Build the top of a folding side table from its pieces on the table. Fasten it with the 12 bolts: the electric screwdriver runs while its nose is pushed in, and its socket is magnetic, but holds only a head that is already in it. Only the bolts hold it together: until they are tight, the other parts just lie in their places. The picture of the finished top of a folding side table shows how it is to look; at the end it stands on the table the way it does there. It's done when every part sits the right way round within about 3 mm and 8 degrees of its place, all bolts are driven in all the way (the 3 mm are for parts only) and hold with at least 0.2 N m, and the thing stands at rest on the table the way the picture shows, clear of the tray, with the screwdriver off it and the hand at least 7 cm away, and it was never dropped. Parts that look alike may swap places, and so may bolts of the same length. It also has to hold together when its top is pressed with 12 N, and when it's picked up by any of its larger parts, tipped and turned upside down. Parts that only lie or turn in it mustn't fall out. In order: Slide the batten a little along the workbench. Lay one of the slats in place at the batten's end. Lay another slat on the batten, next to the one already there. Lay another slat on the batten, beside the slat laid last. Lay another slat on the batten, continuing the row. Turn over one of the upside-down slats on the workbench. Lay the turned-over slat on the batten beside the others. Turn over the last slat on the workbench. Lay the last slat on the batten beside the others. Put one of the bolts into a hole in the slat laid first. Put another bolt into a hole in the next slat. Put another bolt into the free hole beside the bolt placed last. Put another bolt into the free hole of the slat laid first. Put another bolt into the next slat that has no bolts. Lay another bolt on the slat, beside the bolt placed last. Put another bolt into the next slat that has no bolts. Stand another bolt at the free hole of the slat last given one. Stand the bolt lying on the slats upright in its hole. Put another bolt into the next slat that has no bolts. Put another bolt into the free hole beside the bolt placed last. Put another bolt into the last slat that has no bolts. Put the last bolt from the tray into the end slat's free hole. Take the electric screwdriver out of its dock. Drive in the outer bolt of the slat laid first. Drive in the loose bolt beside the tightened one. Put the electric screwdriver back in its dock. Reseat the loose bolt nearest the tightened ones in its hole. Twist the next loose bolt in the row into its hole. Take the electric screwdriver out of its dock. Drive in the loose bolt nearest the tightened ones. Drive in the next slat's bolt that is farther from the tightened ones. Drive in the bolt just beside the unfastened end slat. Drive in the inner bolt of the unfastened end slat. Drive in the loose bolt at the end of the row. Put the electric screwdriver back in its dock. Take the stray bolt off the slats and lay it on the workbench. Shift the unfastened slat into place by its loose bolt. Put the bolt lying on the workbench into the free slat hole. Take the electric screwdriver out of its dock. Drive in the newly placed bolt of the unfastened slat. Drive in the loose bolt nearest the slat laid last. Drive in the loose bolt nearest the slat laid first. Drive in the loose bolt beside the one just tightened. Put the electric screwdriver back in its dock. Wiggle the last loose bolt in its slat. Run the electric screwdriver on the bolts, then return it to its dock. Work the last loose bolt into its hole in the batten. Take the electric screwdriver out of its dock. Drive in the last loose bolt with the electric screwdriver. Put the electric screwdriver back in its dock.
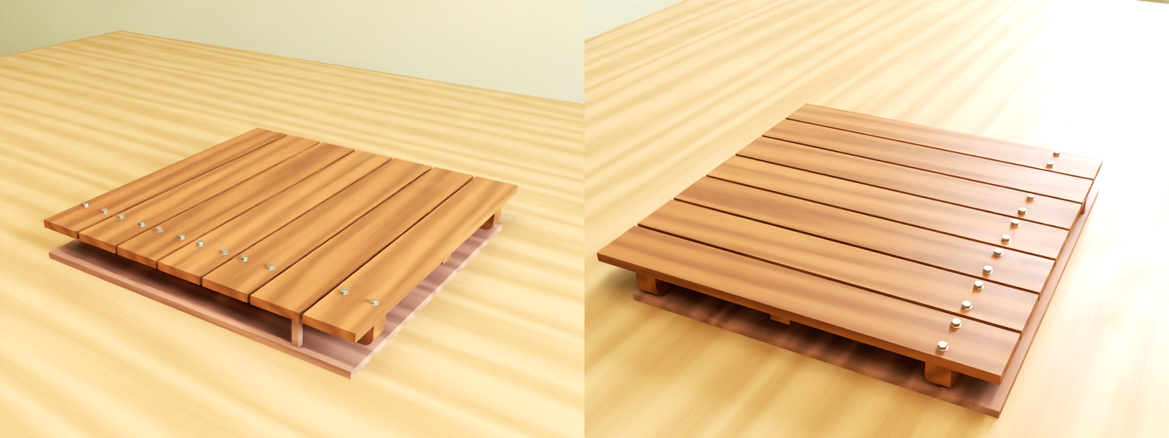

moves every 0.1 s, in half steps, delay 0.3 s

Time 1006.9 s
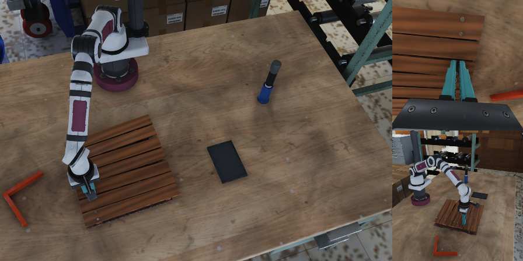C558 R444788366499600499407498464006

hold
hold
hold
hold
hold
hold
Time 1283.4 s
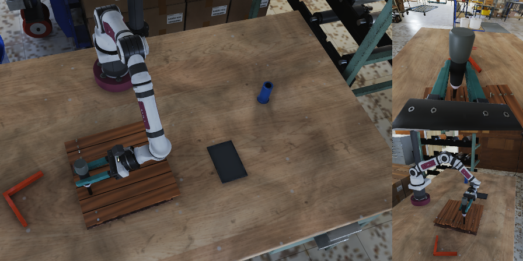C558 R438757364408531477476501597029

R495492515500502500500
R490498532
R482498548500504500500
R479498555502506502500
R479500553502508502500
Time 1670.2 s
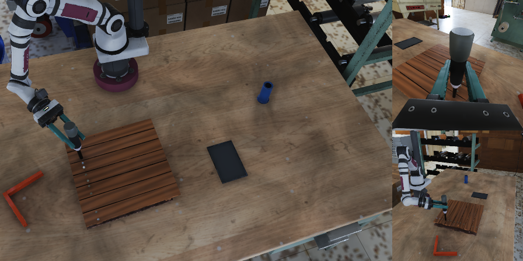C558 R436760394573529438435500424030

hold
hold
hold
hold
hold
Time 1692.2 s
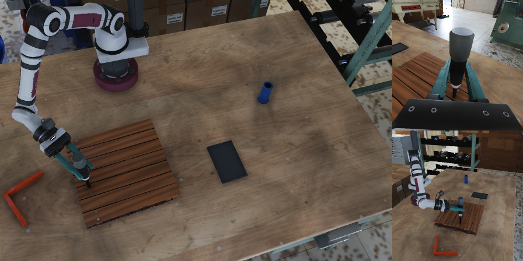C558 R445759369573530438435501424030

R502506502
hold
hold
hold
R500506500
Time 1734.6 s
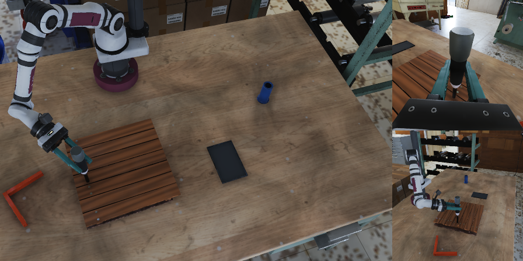C558 R444758374575530441438500421029

R539466493500490500500
R559470491500486500500
R578474492498482498500
R594478493498478498500
R603482498500474498500
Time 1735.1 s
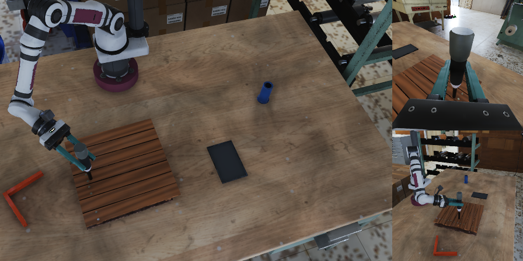C558 R451750372578531446443500418029

R608484503500474500500
R609486507500474500500
R607484509500476498500
R608484513500476498500
R607484519500474500500
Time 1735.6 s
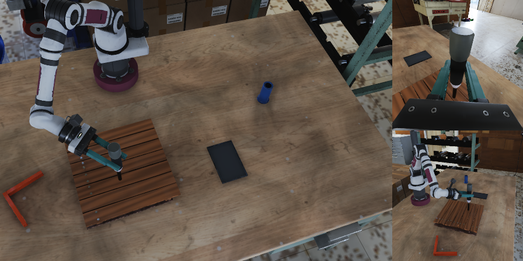C558 R478745372588531464462500407029

R605486528500474500500
R603486532500476498500
R602488534500476498500
R601490539500476498500
R599490543498476498500
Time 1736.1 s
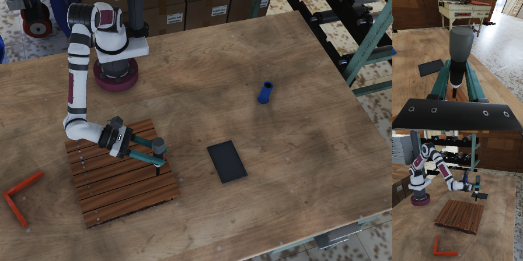C558 R507741378594531486485500401029

R598490549500476500500
R595490554500476500500
R592492557500476498500
R590492561500476498500
R587492566500476500500
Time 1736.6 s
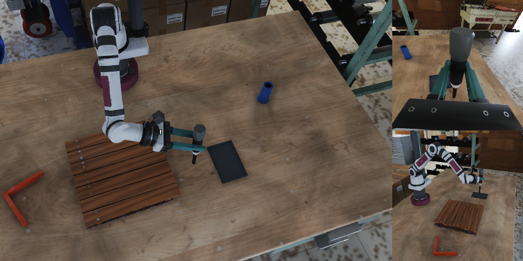C558 R534739390595531508508500400029

R586494570500478500500
R582494573500478498500
R579494575500476498500
R573494580500476500500
R570494583502478500500
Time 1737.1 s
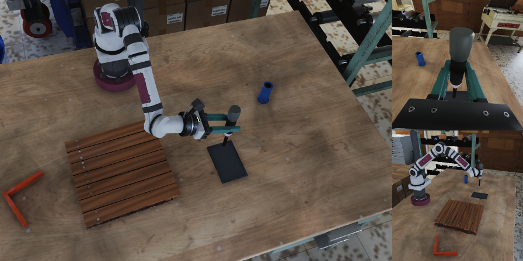C558 R558737408591531528530500404029

R566496586502478498500
R563498588500478498500
R559496591500478500500
R556496594500478500500
R552496596500478498500
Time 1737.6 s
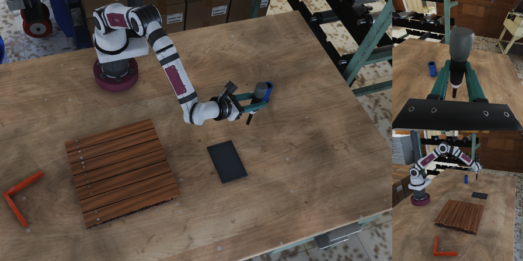C558 R577736431583530547550500413029

R548496597502478498500
R542498598502478500500
R536502599500478500500
R530508588500482500500
R523518571500486500500
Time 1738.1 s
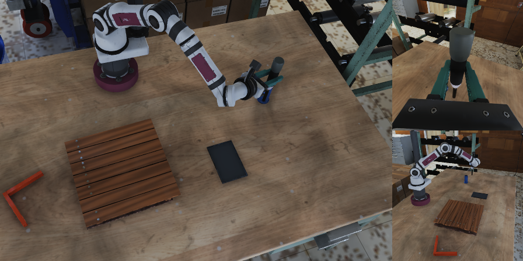C558 R591735457571530563566500425029

R515530550500488500500
R510540533502492500500
R505548517
R501556506
R500558500
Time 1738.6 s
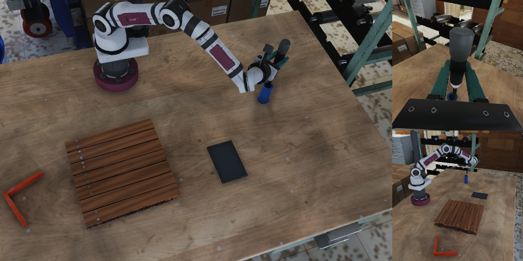C558 R598740476561531573577500436029

R500558498
R498554500498500500500
R498550500
R500542500
R500534500
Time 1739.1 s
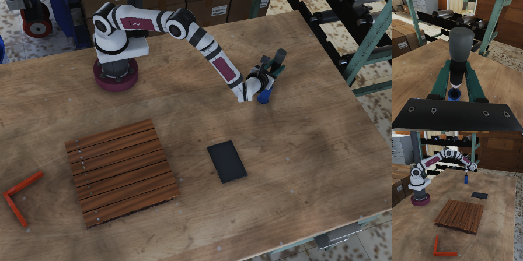C558 R598755478561530574577500436029

R500524500
R500514500
R498508500
R498504500
hold
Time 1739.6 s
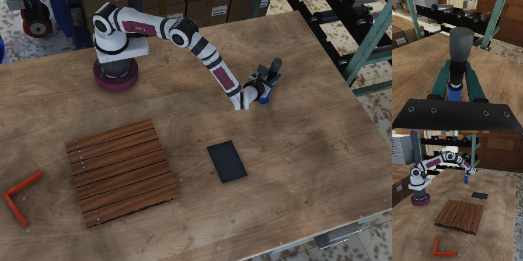C558 R598765478561530573577500436029

R500500500
hold
hold
hold
R500500500500500500523
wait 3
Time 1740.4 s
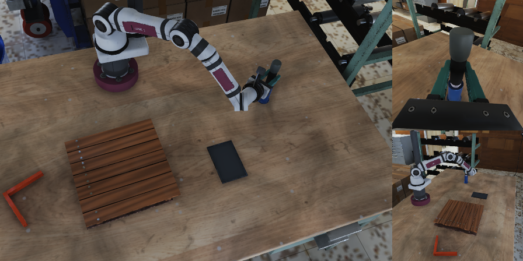C558 R598766478561531573577500436029

hold
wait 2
R497498496
R495496493
R489494486
R484492480500500500505
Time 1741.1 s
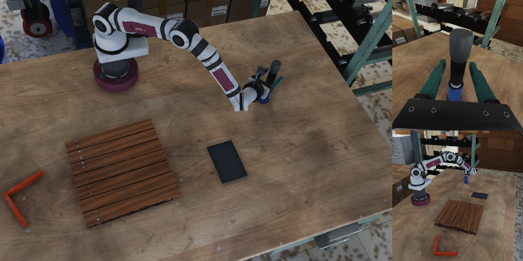C558 R598766478561531573577500436052

R479488471
R474484466500500500510
R469480463
R467474461502498500510
R468466459
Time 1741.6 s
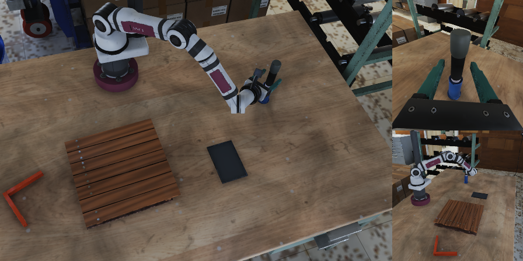C558 R594763472561531573577500436062

R469462461500500500507
R472464467
R477468472
R484474480
R490484488
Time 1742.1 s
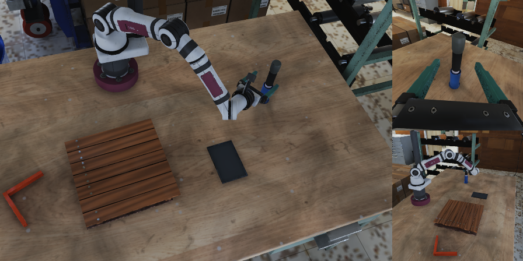C558 R585755462561530573577500436079

R495490493
hold
hold
hold
hold
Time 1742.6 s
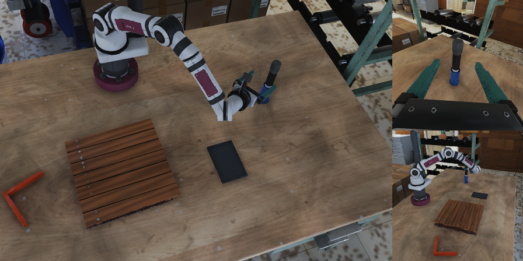C558 R582750458561530573577500436079

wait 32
R495502495496498499500
R489506486491498496496
R481512473482498493500
R473518462474496489489
R460524448463492486500
R448530436456490484494
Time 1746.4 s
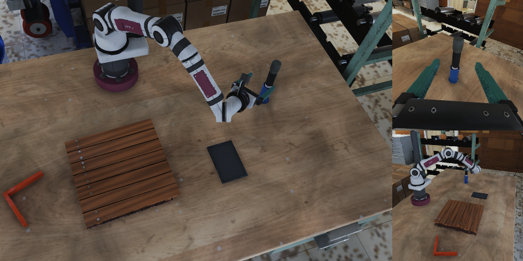C558 R579751454561533572577493437075

R439532430452488482500
R434534429448484485493
R428532428449482487500
R424530428449480489493
R420530431450478491500
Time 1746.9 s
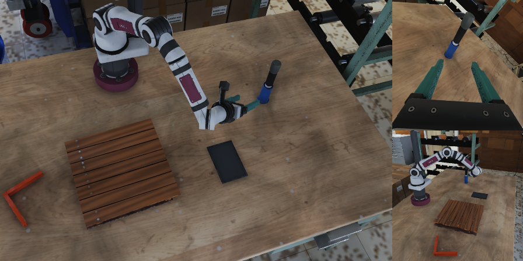C558 R566759437562550561579457455055

R419528433452476492494
R416528438454474494500
R414528442455472496493
R411526445455470498500
R409526445457470500494
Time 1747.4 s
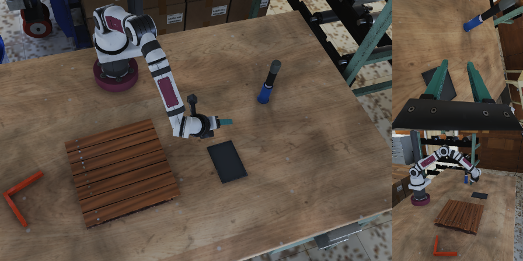C558 R544767418557568546578437496042

R407524448460468501500
R406524452460466505494
R405522456463464507500
R403520457465464506494
R399518461467462508500
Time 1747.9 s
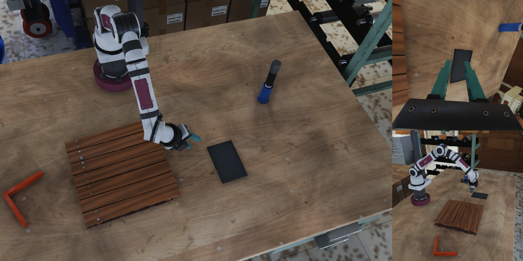C558 R520774403548582532570443542023

R396516466467460510500
R395514470470460512500
R394512475472458511497
R394512478476456513500
R395510480476456514500
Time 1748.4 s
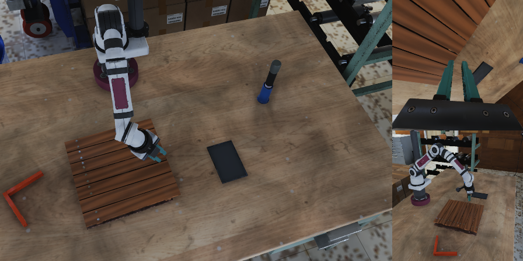C558 R493778393534592519551465579017

R394510485479456516500
R392508489481454518500
R391508495483452517500
R392508497485450517500
R400510500489454516500
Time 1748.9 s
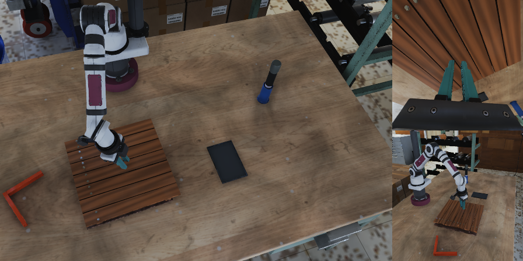C558 R464781388518598509516488598014

R415512503491460516500
R434512506494468513500
R450512505496476511500
R470512503497486509500
R486512501499492504500
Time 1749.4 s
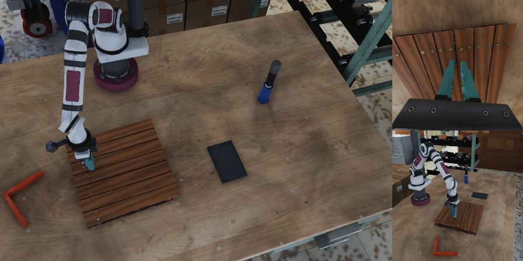C558 R440784388504600503478498597014

hold
hold
hold
R500500500
hold
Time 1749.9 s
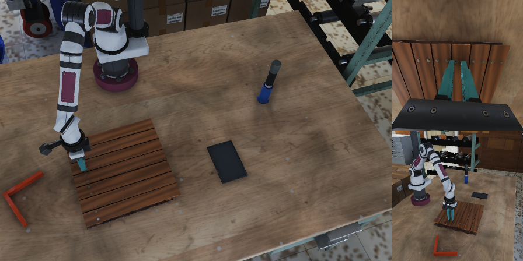C558 R436786388500600502470498595014

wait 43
R500502500500500500503
R500504500
R500508500500500500494
R500514500
R500514500
R500512500
R500508498
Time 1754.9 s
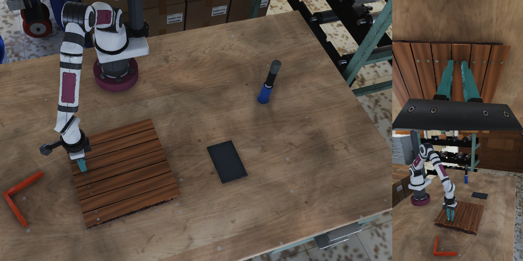C558 R436787388500600502470498595016

R500506500
hold
hold
R500500500
hold
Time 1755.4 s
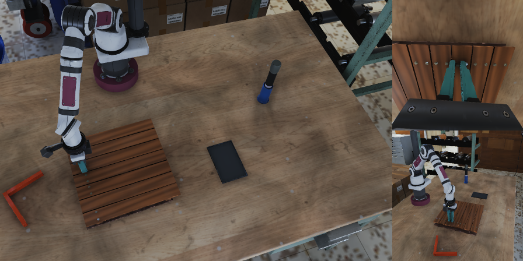C558 R436790388500600502470498596010

hold
hold
R500500500500500500490
hold
hold
hold
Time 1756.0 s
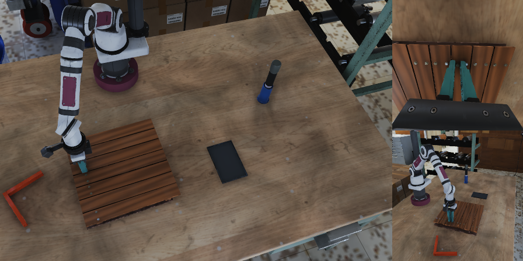C558 R436790388500600502470498596011

hold
hold
hold
hold
hold
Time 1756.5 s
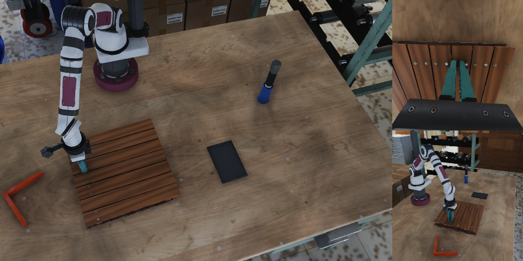C558 R436790388500600502470498595006

hold
hold
hold
hold
hold
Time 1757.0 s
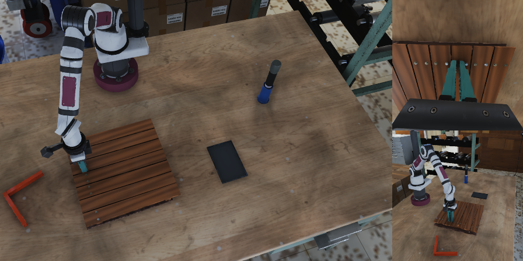C558 R436790388500600502470498595006

R500500500502500502500
R500500500505500503500
R500502500505500503500
R500502500507500503500
R500502500507500503500
R500502500504500501500
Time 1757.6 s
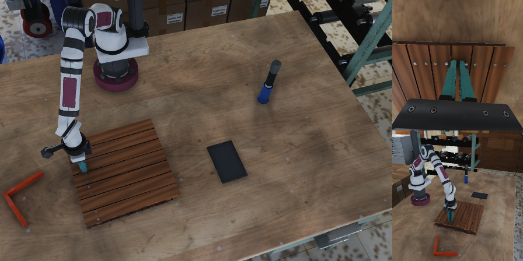C558 R436790388499600504470496595006

R500502500506500501500
R500502500507500503500
R500502500507500503500
R500502500507502503500
R500502500509502503500
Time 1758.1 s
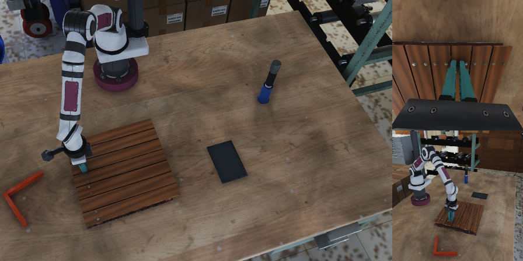C558 R436790388497599510470489595006

R500502500508500501500
R500502500506500501500
R500502500506500501500
R500502500507500503500
R500502498509500503500
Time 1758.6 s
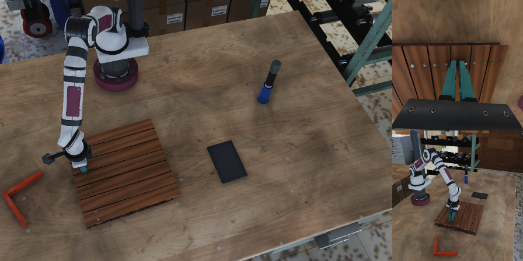C558 R436790389495599516471483594006

R500502498508500501500
R500502498506500501500
R500502498505502503500
R500504498507502503500
R500504498507500503500
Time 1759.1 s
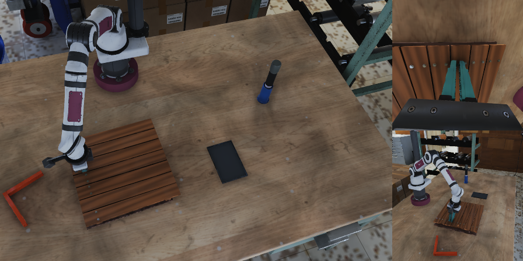C558 R436789389493597523471476593006

R500504498506500501500
R500504498506500501500
R500504498507500503500
hold
hold
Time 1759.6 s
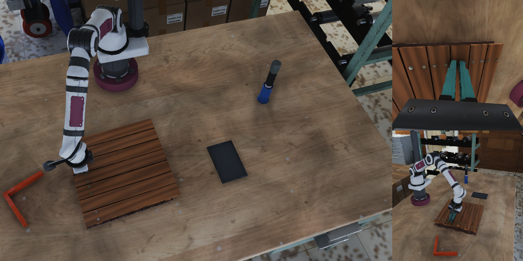C558 R436789389492595529472470591006

hold
hold
R502504498500500500500
hold
hold
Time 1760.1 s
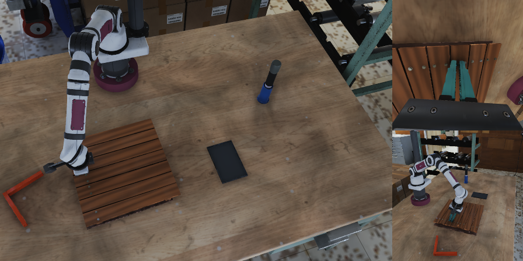C558 R436789389490594531472467590006

hold
hold
hold
hold
hold
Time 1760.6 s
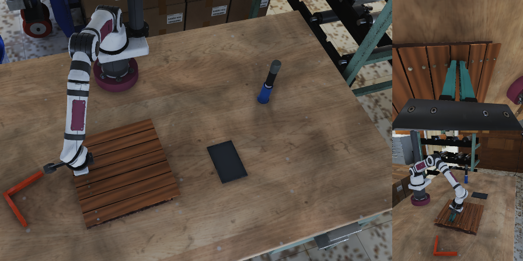C558 R436789389490594532472467590006

hold
hold
hold
hold
hold
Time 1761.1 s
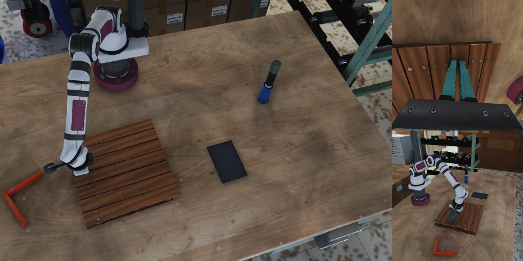C558 R436789389490594532472467590006

hold
hold
hold
hold
hold
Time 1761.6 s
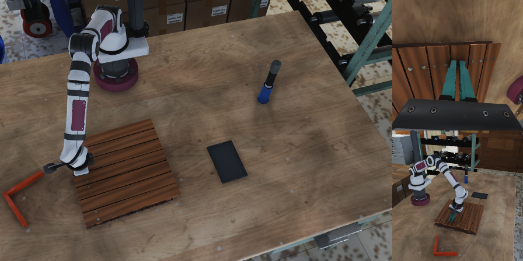C558 R436789389490594532472467590006

hold
hold
hold
hold
hold
hold
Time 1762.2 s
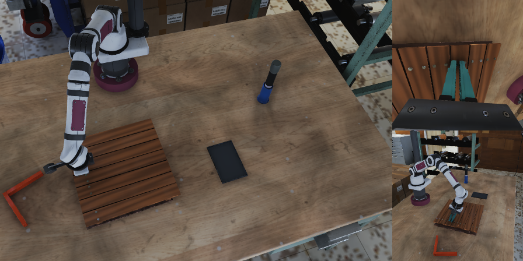C558 R436789389490594532472467590007

hold
hold
hold
hold
hold
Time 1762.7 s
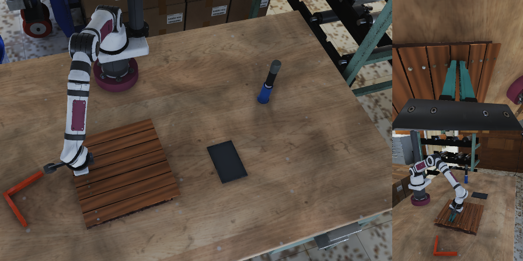C558 R436789389490594532472467590006

hold
hold
hold
hold
hold
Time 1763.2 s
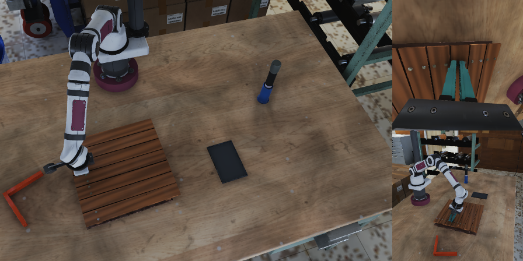C558 R436789389490594532472467590006

hold
R502504498496500499500
R502506498489500496500
R502506500487500494500
R502506500487502496500
R502506500487502496500
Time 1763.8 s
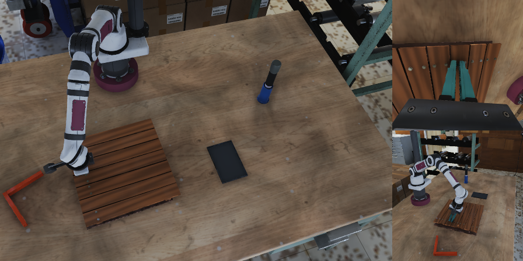C558 R436789389490595530472468591006

R502506500487500494500
R502506500487498494500
R500506500487500496500
R500506500487500496500
R500506500487500496500
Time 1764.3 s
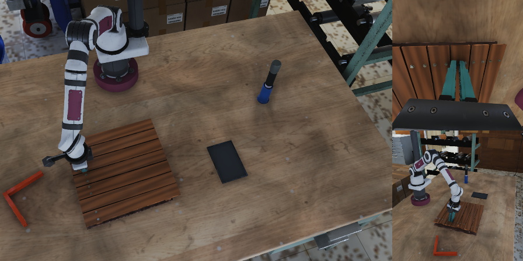C558 R436789389495598518471481594006

R500506500487500496500
R500504500487500496500
R500502500489500498500
hold
hold
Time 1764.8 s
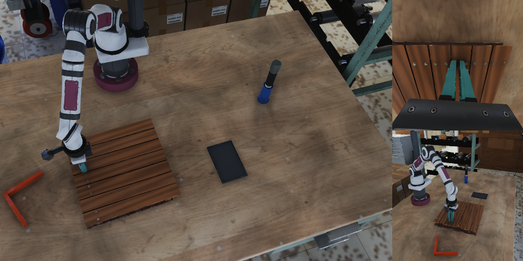C558 R436790388499600505471495596006

hold
hold
hold
hold
hold
